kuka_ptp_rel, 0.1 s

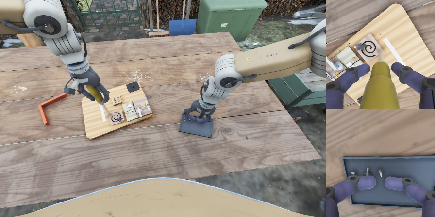R joints 95 13 -129 92 -45 2 -84, 395 -147 17, 3 11 -99, -30 -95 -11, 12, tips 0 -15 130, 0 14 130. L joints 110 27 -118 93 -71 17 54, 416 254 154, -5 1 -100, 18 98 0, 32, tips 0 25 146, 0 -24 147. Torso joints 491. Base. Head 0 57. Camera 93 0 587, 54 0 -84, 0 -100 0

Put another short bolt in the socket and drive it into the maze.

L: PTP_REL {A1 0.03, A2 0.18, A3 0.08, A4 0.38, A5 0.18, A6 -0.58, A7 0.25}
L: GRIP(37.1)
L: SET_thumb({thumb_x 0.0, thumb_y 0.9, thumb_z 0.0})
L: SET_index({index_x 0.0, index_y -0.9, index_z 0.0})
